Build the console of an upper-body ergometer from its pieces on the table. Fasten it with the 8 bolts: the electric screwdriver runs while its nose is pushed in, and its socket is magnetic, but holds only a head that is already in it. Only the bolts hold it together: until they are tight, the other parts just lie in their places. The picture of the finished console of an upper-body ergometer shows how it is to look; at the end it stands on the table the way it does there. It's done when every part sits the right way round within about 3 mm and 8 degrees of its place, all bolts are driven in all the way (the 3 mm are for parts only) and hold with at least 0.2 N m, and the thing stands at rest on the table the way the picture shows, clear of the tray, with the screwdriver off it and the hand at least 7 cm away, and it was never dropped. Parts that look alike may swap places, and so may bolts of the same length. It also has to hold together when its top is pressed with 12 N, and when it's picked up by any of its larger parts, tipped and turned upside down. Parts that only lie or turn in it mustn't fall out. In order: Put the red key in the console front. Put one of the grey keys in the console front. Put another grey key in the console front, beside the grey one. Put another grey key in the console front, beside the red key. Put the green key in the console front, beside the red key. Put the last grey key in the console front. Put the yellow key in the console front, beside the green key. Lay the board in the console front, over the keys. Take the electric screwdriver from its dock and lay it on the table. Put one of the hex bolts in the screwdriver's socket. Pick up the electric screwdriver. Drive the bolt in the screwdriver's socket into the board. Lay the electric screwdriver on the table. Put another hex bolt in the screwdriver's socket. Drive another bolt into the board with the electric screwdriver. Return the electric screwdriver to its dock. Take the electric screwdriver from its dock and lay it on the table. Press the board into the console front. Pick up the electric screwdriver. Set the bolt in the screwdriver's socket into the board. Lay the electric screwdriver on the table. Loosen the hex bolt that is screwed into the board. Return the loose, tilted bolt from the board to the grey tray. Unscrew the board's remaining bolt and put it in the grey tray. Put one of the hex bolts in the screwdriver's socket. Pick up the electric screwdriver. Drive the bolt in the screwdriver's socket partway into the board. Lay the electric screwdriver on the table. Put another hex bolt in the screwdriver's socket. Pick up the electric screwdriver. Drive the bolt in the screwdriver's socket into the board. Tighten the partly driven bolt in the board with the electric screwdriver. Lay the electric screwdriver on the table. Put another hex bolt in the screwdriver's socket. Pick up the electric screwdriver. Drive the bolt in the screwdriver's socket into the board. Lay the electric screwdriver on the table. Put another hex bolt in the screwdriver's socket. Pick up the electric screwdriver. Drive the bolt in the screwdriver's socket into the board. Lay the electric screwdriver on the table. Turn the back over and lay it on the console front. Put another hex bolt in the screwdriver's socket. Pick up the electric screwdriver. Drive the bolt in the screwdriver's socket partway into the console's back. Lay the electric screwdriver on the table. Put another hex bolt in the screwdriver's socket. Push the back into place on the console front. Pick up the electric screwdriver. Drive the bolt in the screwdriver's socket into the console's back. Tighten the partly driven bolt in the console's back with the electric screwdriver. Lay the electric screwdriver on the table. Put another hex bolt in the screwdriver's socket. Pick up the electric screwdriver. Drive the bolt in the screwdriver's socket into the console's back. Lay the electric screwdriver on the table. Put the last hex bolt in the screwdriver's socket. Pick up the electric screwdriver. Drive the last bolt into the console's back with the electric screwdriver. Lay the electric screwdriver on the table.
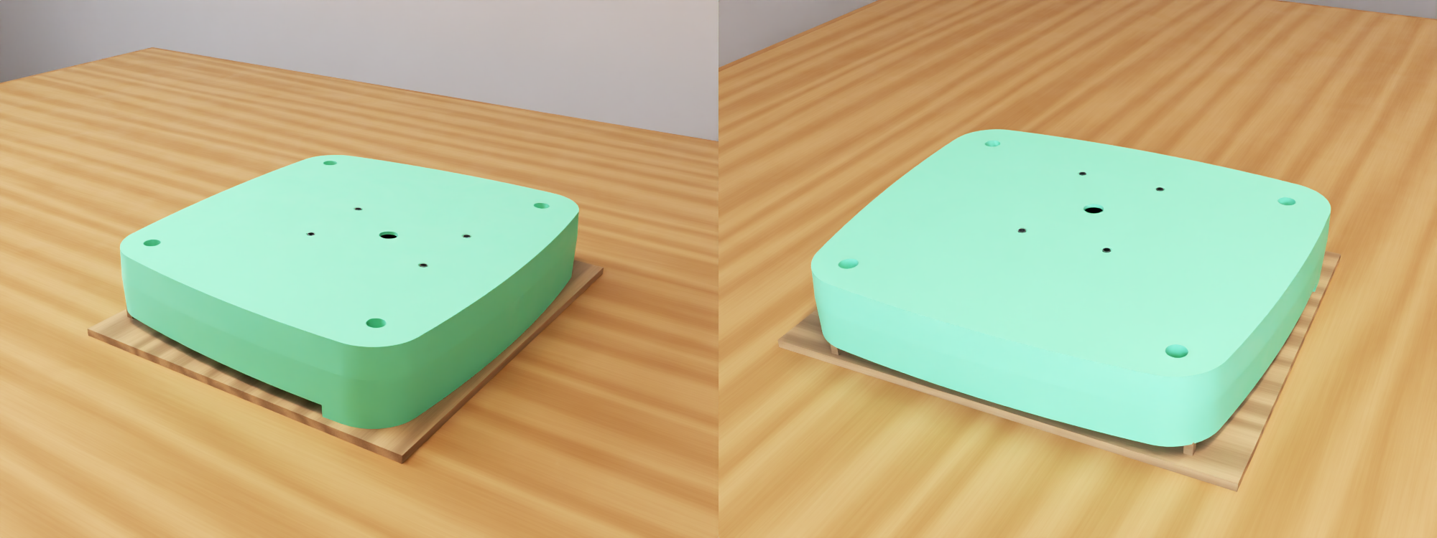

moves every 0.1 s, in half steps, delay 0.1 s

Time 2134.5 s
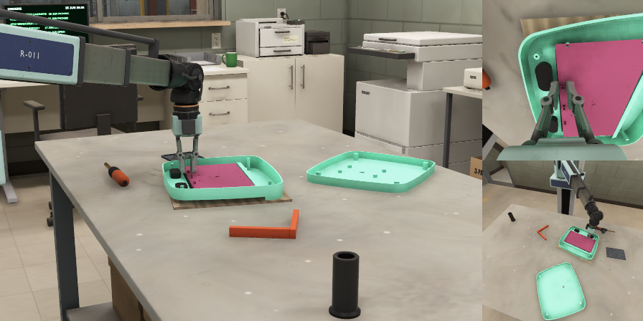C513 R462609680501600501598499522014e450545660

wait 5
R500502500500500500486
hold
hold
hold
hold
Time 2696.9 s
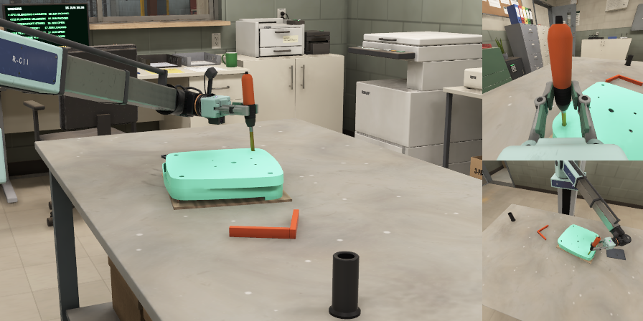C513 R505574704579498439439498421029e447569717

hold
R496498501
R496496501
hold
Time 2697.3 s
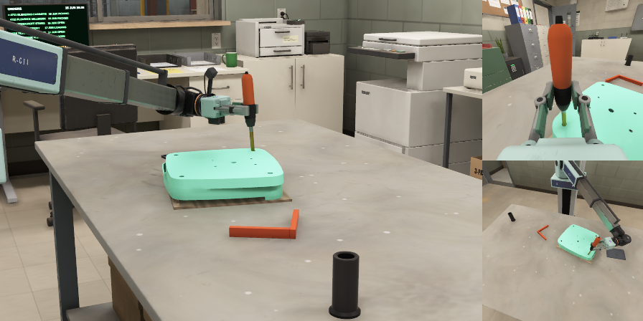C513 R505574704579498439439498421029e447569717

R496496500
hold
hold
hold
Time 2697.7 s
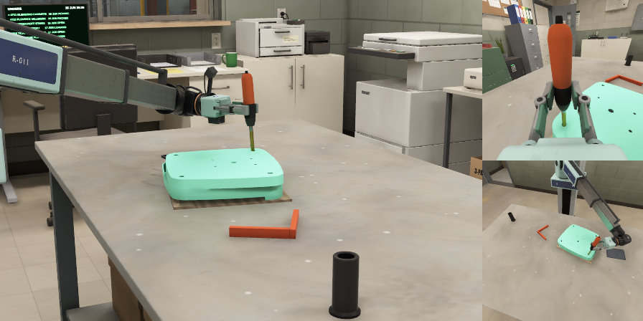C513 R505573704579498439439498421029e447569717

hold
hold
hold
hold
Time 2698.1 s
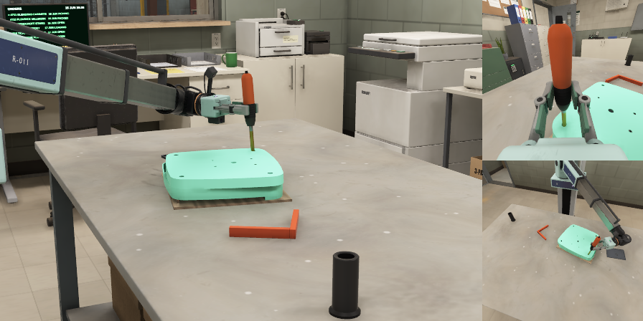C513 R505573704579498439439498421029e447569717

hold
hold
hold
hold
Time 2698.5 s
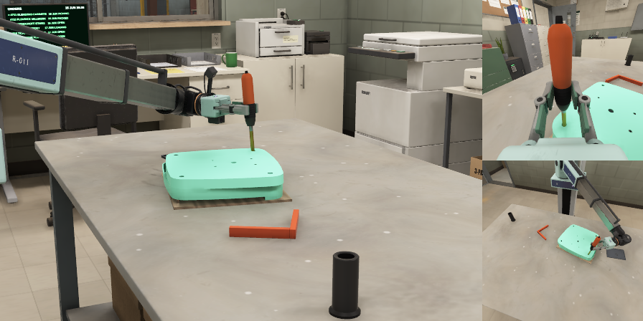C513 R505573704579498439439498421029e447569717

hold
hold
R496498501
R495496504
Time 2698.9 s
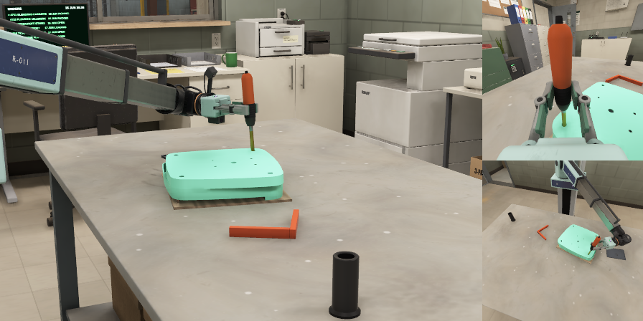C513 R505573704579498439439498421029e447569717

hold
hold
hold
hold
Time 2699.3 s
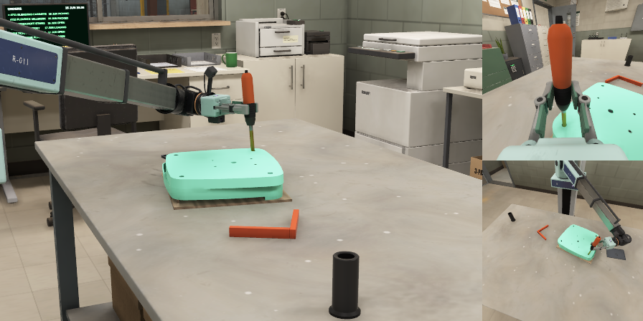C513 R505573704579498439439498421029e447568718

hold
hold
hold
hold
